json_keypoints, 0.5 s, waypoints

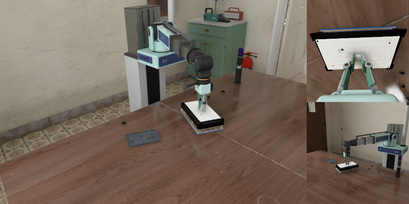R 657 -255 73, 0 0 -100, -92 40 0, 17. Base. Camera 1396 -1096 658, -72 53 -44, 61 79 -5
{"arm": {"points": [656.7, -255.5, 192.6, 674.1, -262.4, 72.7, 640.5, -247.7, 72.5]}, "base": [0.0, 0.0, 0.000]}

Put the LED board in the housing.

{"arm": {"points": [655.5, -255.1, 179.4, 665.2, -258.7, 59.5, 646.9, -250.7, 59.4]}}
